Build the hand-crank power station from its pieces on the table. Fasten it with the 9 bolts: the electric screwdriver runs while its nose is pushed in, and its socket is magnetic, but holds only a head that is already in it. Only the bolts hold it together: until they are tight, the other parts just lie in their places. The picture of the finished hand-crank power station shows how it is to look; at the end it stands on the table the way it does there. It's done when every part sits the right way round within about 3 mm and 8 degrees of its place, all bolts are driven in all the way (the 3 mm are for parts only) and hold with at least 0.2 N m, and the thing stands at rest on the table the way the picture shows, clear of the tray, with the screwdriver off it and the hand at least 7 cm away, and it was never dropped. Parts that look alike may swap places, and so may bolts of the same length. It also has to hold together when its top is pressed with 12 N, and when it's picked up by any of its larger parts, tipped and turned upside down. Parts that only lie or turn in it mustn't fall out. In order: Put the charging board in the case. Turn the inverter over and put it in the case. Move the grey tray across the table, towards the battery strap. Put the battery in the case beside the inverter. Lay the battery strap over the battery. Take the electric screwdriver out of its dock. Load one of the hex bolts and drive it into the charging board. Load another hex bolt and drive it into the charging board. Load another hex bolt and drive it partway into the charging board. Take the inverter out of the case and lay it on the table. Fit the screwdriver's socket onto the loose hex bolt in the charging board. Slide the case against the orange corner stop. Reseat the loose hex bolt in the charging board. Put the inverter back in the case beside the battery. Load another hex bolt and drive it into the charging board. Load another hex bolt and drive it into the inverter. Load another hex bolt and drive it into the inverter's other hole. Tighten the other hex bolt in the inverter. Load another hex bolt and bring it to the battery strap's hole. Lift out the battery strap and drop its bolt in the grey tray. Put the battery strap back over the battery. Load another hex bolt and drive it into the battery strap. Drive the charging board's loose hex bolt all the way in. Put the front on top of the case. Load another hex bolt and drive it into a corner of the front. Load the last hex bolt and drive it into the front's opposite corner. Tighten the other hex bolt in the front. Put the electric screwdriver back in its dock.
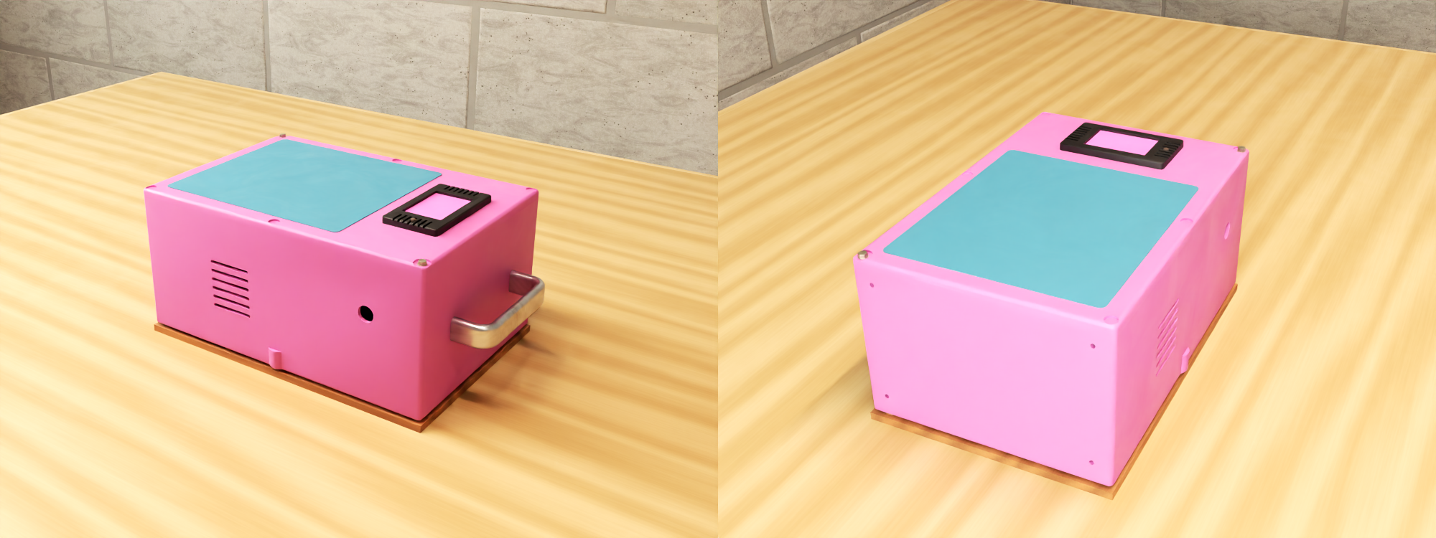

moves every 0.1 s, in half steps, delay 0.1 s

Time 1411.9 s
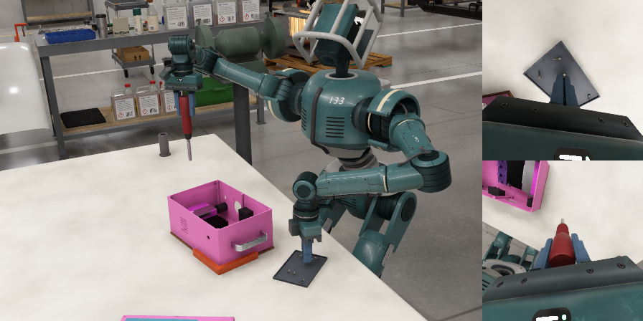C522 R450626667499600498406500534034e463598737 L534700568500600500519500402002e605630549

hold
hold
hold
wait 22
R508498494 L500498504504492502500e504494500
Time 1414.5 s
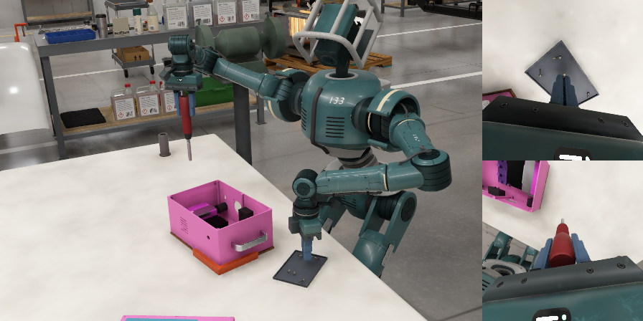C522 R450626667499600498406500534034e463598737 L534699568500600500519500402002e605630549

R521498485 L500496508510484504500
R539498469 L501490516522468511500
R558498454 L501484522533452515500
R572496441 L501476528543442516500
